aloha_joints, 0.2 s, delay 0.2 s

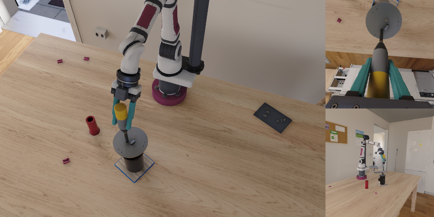R joints 1 0 102 -15 56 -15, 431 -11 349, 49 -2 -87, 2 100 0, 37. Camera 844 283 1118, -54 -20 -82, -34 94 -1
[0.024, 0.001, 1.784, -0.265, 0.976, -0.261, 0.47]

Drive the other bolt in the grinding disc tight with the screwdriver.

[-0.013, -0.077, 1.861, -0.290, 0.977, -0.213, 0.34]
